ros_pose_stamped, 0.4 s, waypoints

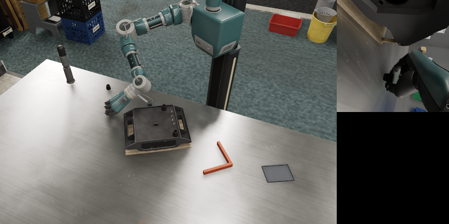R 637 -67 22, 38 -67 -63, 87 50 0, 10, tips 15 29 124, 16 64 126, 6 44 69, -10 40 62, -21 40 56. Base. Camera 1004 898 1010, -43 -56 -71, -80 60 1
pose: {position: {x: 0.6375, y: -0.0672, z: 0.0216}, orientation: {x: 0.453, y: 0.782, z: -0.215, w: 0.370}}
gripper: {position: 0.0097}
thumb: {thumb_x: 0.0150, thumb_y: 0.0289, thumb_z: 0.1243}
index: {index_x: 0.0156, index_y: 0.0637, index_z: 0.1255}
middle: {middle_x: 0.0063, middle_y: 0.0436, middle_z: 0.0691}
ring: {ring_x: -0.0095, ring_y: 0.0403, ring_z: 0.0618}
little: {little_x: -0.0215, little_y: 0.0395, little_z: 0.0558}
base: {forward: 0.0000, left: 0.0000, turn_left: 0.000}

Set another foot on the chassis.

pose: {position: {x: 0.6375, y: -0.0672, z: 0.0236}, orientation: {x: 0.457, y: 0.789, z: -0.205, w: 0.354}}
gripper: {position: 0.0000}
thumb: {thumb_x: 0.0152, thumb_y: 0.0336, thumb_z: 0.1232}
index: {index_x: 0.0151, index_y: 0.0592, index_z: 0.1242}
middle: {middle_x: 0.0062, middle_y: 0.0435, middle_z: 0.0692}
ring: {ring_x: -0.0095, ring_y: 0.0403, ring_z: 0.0615}
little: {little_x: -0.0214, little_y: 0.0405, little_z: 0.0552}
base: {forward: -0.0004, left: 0.0008, turn_left: 0.001}
